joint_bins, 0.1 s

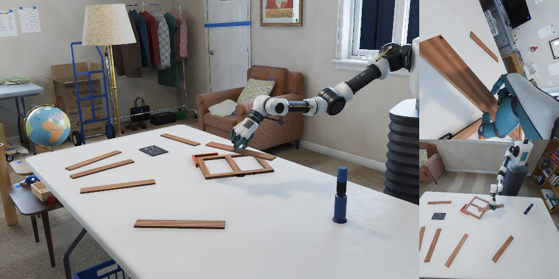R joints 48 33 49 24 -53 -33, 617 -599 141, 9 -37 -92, 99 8 7, 25, tips 16 19 107, 17 74 107, 6 45 63, -10 43 56, -22 42 51. Torso joints 345. Base. Camera 1961 312 692, -75 -59 -29, -61 79 -4

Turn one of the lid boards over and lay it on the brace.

128 128 128 128 128 128 27 128 128 128 128 128 128 128 128 128 128 128 128 128 128 128 128 121 119 127
